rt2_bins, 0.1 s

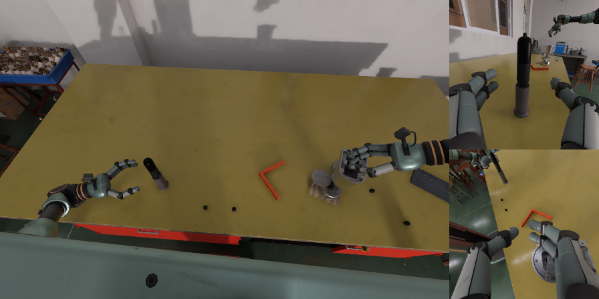R 440 -341 289, 13 76 -64, 93 -32 -20, 15, tips 0 -17 144, 12 15 145, -12 15 145. L 396 363 141, 41 -91 3, -91 -41 0, 89, tips 0 54 146, 12 -53 147, -12 -52 147. Base. Camera 122 6 799, 54 5 -84, 10 -100 0

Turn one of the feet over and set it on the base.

0 124 113 120 120 131 124 206 128 128 128 128 128 128 128 128 128 128 128 128 128 128 128 74 128 128 128 128 128 128 128 128 128 128 128 128
